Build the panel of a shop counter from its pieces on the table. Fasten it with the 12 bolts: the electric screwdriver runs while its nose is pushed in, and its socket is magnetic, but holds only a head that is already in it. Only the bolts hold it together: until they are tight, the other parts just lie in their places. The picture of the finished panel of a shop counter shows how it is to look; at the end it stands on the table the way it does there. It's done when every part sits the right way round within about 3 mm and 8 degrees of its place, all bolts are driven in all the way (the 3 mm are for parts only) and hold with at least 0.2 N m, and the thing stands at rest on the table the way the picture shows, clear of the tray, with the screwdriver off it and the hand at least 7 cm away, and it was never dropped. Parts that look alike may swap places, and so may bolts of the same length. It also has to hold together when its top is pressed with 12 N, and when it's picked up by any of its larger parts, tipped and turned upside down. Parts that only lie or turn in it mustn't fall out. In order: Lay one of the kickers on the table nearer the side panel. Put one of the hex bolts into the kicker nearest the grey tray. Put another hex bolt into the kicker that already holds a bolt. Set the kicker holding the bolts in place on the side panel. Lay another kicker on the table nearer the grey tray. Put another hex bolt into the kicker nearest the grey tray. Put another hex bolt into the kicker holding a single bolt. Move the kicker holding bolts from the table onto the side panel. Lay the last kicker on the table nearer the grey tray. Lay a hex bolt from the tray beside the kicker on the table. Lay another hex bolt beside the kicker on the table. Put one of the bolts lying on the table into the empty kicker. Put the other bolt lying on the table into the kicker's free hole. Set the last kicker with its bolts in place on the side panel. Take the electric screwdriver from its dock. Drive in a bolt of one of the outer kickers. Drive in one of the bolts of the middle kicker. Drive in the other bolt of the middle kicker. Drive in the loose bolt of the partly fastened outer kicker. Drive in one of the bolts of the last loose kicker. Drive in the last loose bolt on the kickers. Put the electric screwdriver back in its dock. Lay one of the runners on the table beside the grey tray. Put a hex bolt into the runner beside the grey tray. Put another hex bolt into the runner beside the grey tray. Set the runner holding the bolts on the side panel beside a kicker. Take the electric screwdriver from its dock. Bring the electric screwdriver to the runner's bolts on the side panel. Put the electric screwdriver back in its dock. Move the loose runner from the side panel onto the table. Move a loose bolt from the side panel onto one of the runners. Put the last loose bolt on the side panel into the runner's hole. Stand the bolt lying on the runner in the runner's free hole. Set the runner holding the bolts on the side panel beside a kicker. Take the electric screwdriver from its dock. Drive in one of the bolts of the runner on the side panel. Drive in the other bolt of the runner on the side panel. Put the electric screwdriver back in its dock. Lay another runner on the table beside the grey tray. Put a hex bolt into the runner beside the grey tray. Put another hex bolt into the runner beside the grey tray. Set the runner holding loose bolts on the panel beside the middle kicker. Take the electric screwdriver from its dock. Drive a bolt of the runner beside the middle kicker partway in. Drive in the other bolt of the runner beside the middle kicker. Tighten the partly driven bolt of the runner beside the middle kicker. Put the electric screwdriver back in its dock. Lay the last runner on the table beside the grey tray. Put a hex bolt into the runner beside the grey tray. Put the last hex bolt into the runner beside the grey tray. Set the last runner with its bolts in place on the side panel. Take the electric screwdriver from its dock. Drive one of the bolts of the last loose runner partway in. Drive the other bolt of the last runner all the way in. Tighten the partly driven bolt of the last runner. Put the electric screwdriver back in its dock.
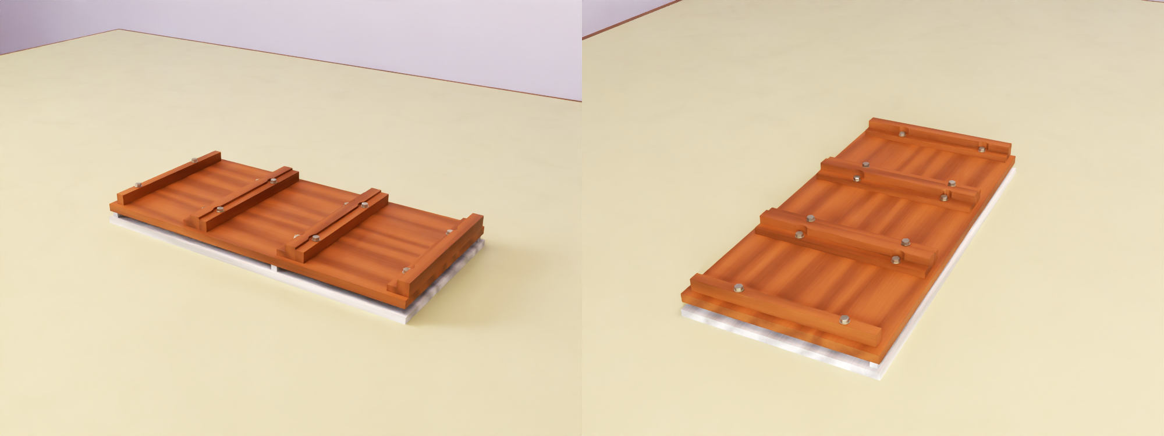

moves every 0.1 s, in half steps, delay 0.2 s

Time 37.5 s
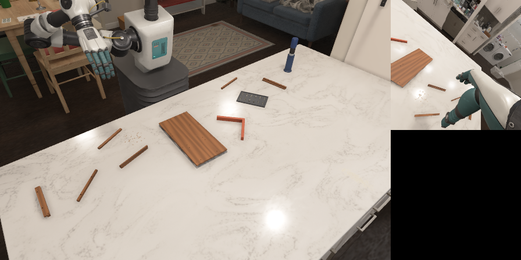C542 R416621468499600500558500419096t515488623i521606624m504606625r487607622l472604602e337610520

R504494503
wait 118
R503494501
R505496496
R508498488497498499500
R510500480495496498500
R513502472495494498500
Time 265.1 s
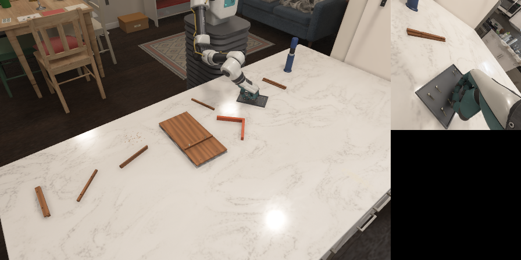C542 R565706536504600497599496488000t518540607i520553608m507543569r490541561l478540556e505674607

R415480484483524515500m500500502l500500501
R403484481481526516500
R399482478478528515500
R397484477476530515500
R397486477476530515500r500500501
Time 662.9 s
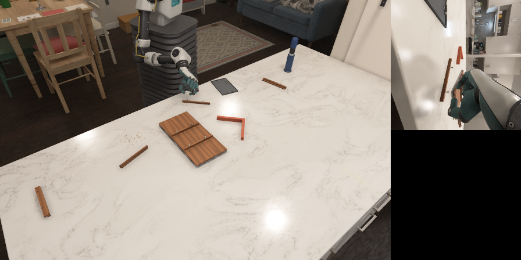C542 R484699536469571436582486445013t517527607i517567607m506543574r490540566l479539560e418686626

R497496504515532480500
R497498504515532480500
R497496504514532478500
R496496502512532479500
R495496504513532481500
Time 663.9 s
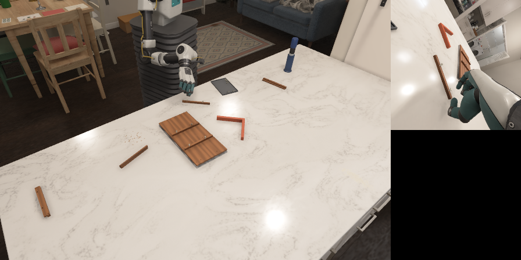C542 R483700539475593474533483407013t517527607i517567607m506543574r490540566l479539560e428685621

R494498505514532478500
R494498505515532480500
R494498507515532480500
R495498504513532481500
R495498504511528482500
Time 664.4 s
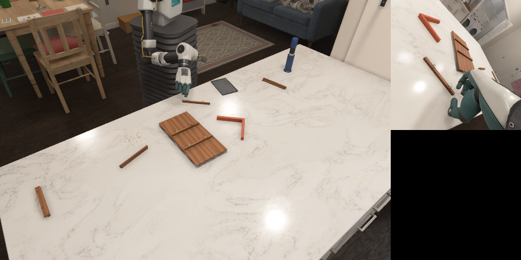C542 R482701540488599491503492400013t517527607i517567607m506543574r490540566l479539560e429684617

R495498504510524484500
R495498504508516488500
R497496504506510493500
hold
R499496503500502500500
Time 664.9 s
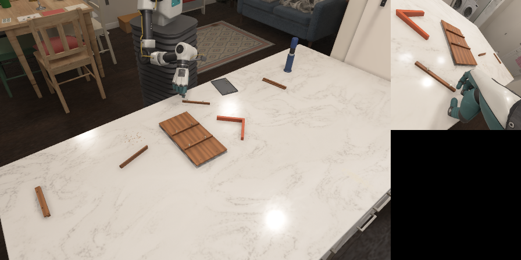C542 R482702541499600500485500401013t517527607i517567607m506543574r490540566l479539560e428682614

hold
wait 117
R503496501t500503500i500498500
R509496496497500499500t500503499i500498499m500500499r500500499l500500499
R519496489496502500500t500504499i500496499m500500497r500500497l501500497
R535500479493504499500t500503499m500500497
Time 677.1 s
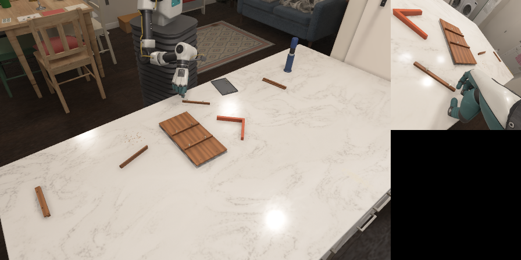C542 R482702541499600500484500401011t517528607i517566607m506543574r490540566l479539560e429682614

R546504472491506500500i500498499m500500497r500500497l501500497
R555514470489508501500t500502499i500498499m500500497r500500497l500500498
R552522474490508502500i500498500m500500497r500500497l500500498
R540526481t500502499m500500497r500500497l500500498
R523524492496502500500i500498500m500500497r500500497l500501498
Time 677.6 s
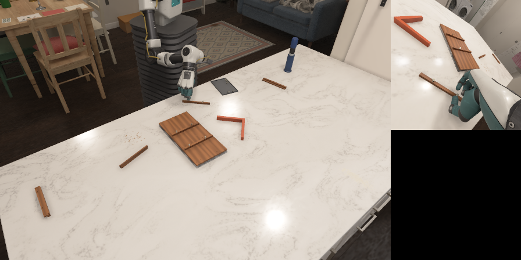C542 R492704534499600494480494402005t517533605i518562606m506543569r490540562l479539555e443682615

R510518498t500498502i500501502m500500506r500500505l500500505
R501514502i500502501
R498506501m500500503
R499502503m500501502
R501500502r500500501
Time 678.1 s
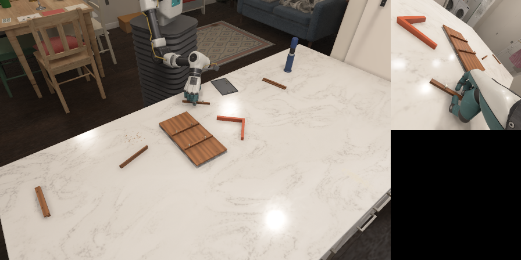C542 R496710532498600492478492403006t517532606i518563608m506543573r490540565l479539559e446682616

Rt500501500i499499500
Rt500504500i500495500
hold
Ri501495500
Ri501495500
Rt501501501i501495500
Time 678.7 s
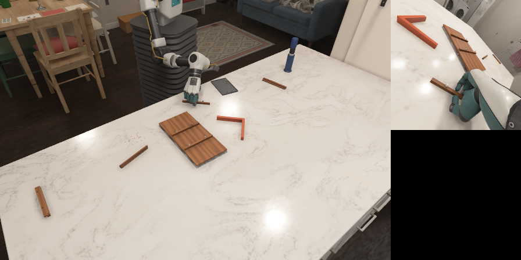C542 R496710532498600492478492403001t517535605i518559608m506543574r490540566l479539559e447682616

Rt501497501i500499500
Rt501500500i500499499m500500499r500500499l500500499
Rt501502499i500498498m500500497r500500497l500500497
hold
Rt500503499i500496499m500500497r500500497l501500497
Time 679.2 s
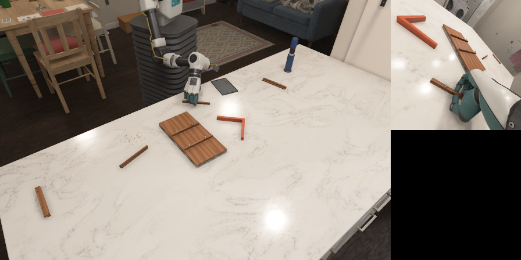C542 R496710532498600492478492403000t517535606i519556608m506544573r490540565l479539559e447682616

Rm500500497r500500497l501501498
Rm500500497l501501498
Rm500500497r500500497l500500498
Rm500500497l500500498
Rm500500497r500501498
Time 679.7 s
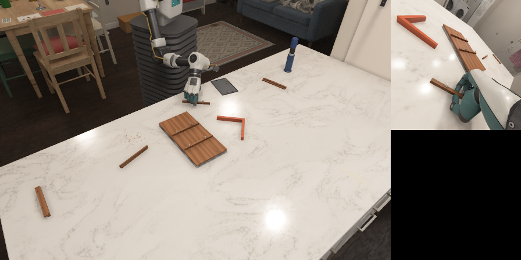C542 R496710532498600492478492403000t517536605i519555608m506544568r490540561l479540555e447682616

Rl500501499
Rm500501498r499501499l500501499
Rr499501499
hold
R498496501r500501499
R498494501
R499492503
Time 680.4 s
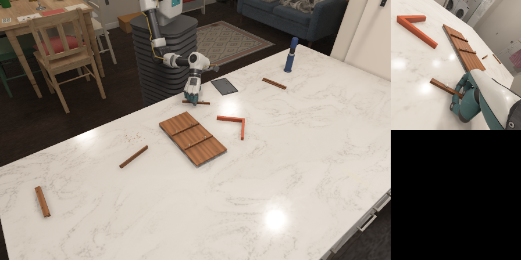C542 R496710532499600492478492403000t517536606i519555608m507545564r490542558l479541552e446682616

R501486502t501504498i501496498
R501478502
R501472502
R499470503
R501472502
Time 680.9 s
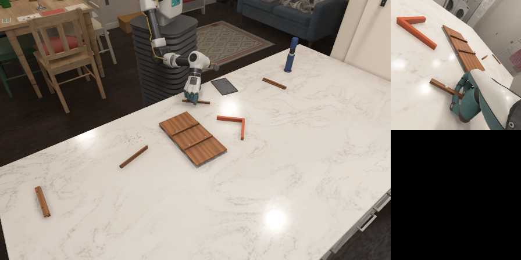C542 R496707532499600492478492403000t517536606i519555608m507545564r490542557l479541552e447681616

R499478503
R499486503
hold
R501494502
hold
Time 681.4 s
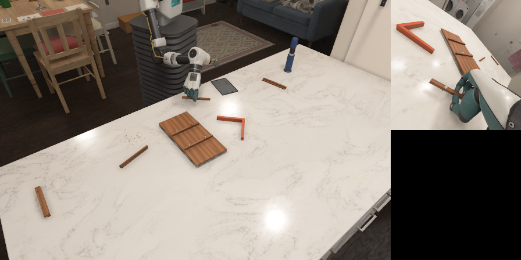C542 R496703532498600492478492403000t518536606i519555608m507545564r490542557l479541552e447681615

hold
hold
hold
hold
hold
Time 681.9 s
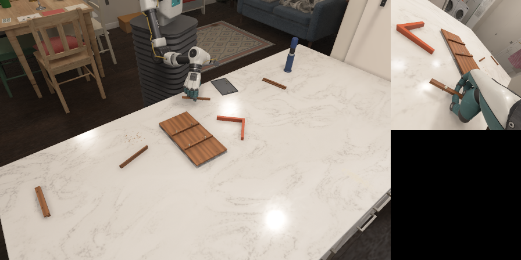C542 R496703532498600492478492403000t518536606i519555608m507545564r490542557l479541552e447681615

hold
hold
hold
hold
hold
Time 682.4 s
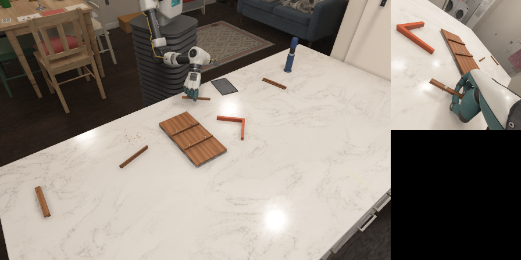C542 R496703532498600492478492403000t518536606i519555608m507545564r490542557l479541552e447681615

hold
hold
hold
hold
hold
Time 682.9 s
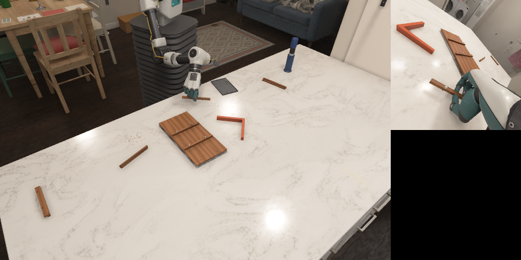C542 R496703532498600492478492403000t518536606i519555608m507545564r490542557l479541552e447681615

Rt500505498
hold
hold
Rt500504498
hold
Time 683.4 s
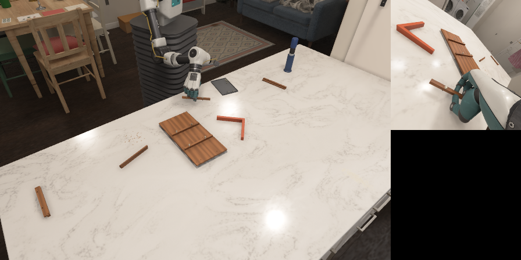C542 R496703532498600492478492403000t517536606i519555608m507545564r490542557l479541552e447681615

hold
hold
hold
hold
hold
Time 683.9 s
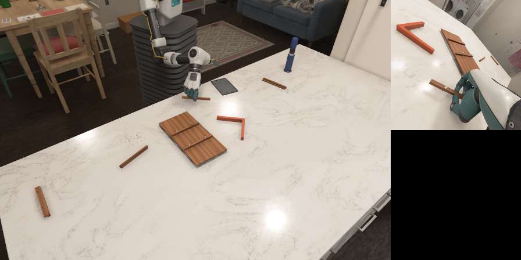C542 R496703532498600492478492403000t517536606i519555608m507545564r490542557l479541552e447681615

hold
hold
hold
hold
hold
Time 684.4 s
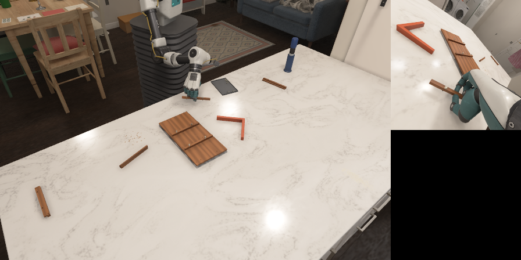C542 R496703532498600492478492403000t517536606i519555608m507545564r490542557l479541552e447681615

Rt501504498
hold
hold
hold
hold
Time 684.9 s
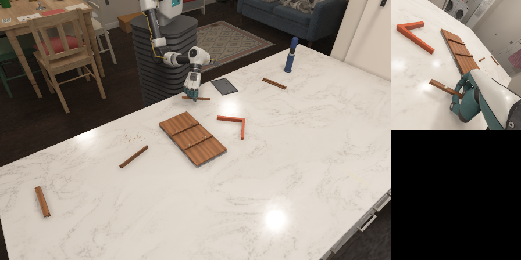C542 R496703532498600492478492403000t517536606i519555608m507545564r490542557l479541552e447681615

hold
hold
hold
hold
hold
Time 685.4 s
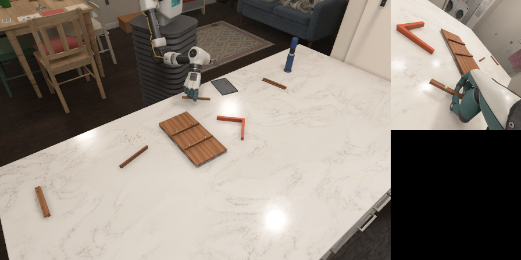C542 R496703532498600492478492403000t517536606i519555608m507545564r490542557l479541552e447681615

hold
hold
Ri500497499
hold
hold
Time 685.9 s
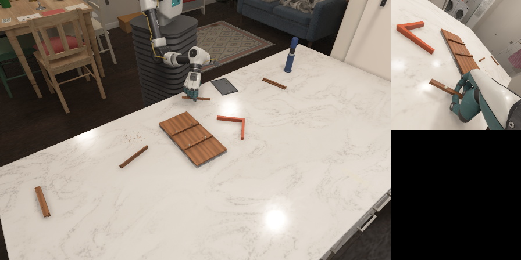C542 R496703532498600492478492403000t517536606i519555608m507545564r490542557l479541552e447681615

hold
hold
R499494498500496500500
R498490496500492500500
R496486491500482500500
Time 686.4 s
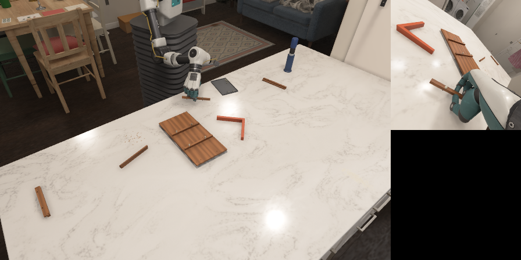C542 R496703532498600492478492403000t517536606i519555608m507545564r490542557l479541552e447681614

R496482486499474498500
R493480481500468500500
R493478479498464501500
R493478479498462501500
R493478479499462498500
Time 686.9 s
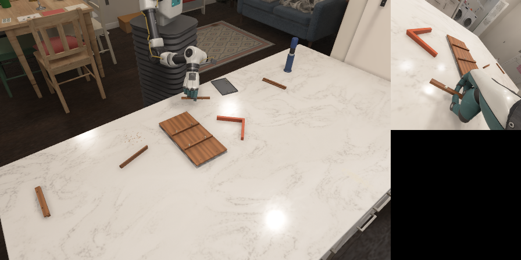C542 R495700528500600492497492400000t517536606i519555608m507545564r490542557l479541552e440679610

R493480479499462498500
R492480477499460498500
R494480478499460498500
R494480478499462498500
R494480478499462498500
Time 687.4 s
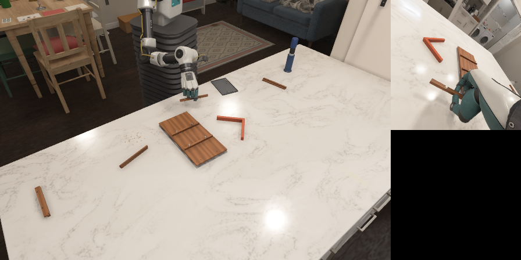C542 R494696522503600492530491405000t517536606i519555608m507545564r490542557l479541552e427674601

R494482477499462498500
R494484477498462496500
R493486479498462496500
R493488479498466496500
R492488482498472496500i501496498
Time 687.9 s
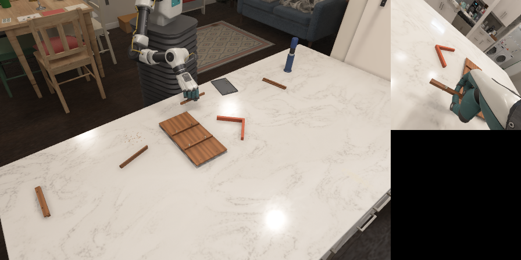C542 R493693516507599493559490420000t517536606i519555608m507545564r490542557l479541552e417665592

R496490486498480496500t500504498
R497490495498486496500
R500494500
hold
hold
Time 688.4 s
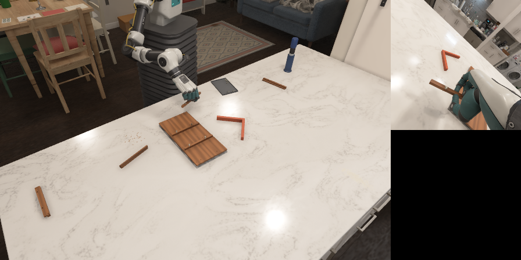C542 R492691512511599493573487433000t517536606i519555608m507545564r490542557l479541552e413660588

hold
hold
hold
hold
hold
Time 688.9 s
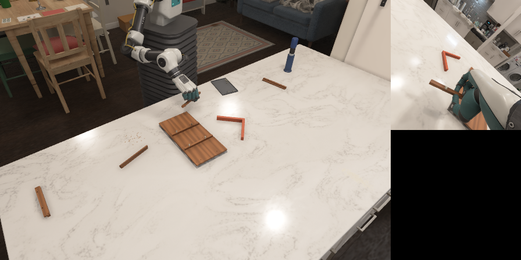C542 R492691512511599493573487433000t517536606i519555608m507545564r490542557l479541552e413660588

hold
B500500499
B501499497
B502499494
B502498492
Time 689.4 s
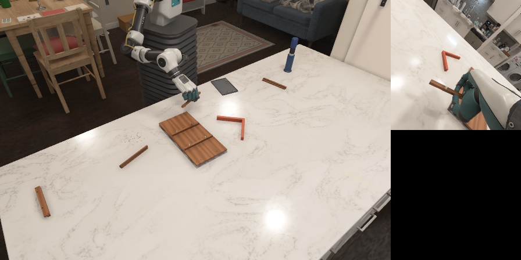C542 R492691512511599493573487433000t517536606i519555608m507545564r490542557l479541552e413660588

B502498490
R499494503 B503498489
B504497487
B504497486
B504497484
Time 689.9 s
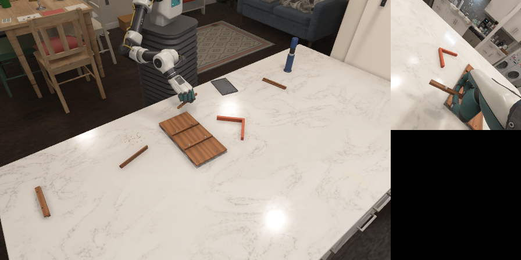C542 R486691509511599493571487431000t517536606i519555608m507545564r490542557l479541552e410660588

B504497484
B505496483
B505496482
B505496482
B505496482
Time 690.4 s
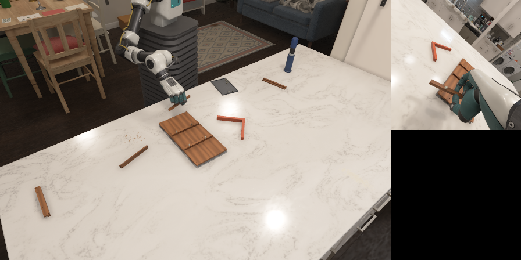C542 R476691505510599492567487427000t517536606i519555608m507545564r490542557l479541552e404660588

B504496483
Rt501504498 B504497483
B504497484
B504497486
B504497487
